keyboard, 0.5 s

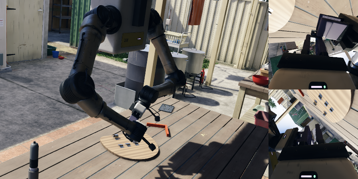R 92 629 1315, 5 45 89, -44 81 -38, 16. L 62 604 1347, -43 81 -39, -4 -45 -89, 19. Base. Camera 801, 4 30 95, 99 -13 0

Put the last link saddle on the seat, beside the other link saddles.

R> a28 r25 s60 k4 q3 l4 z40 L> d28 f27 w68 i1 e14 l13 x19
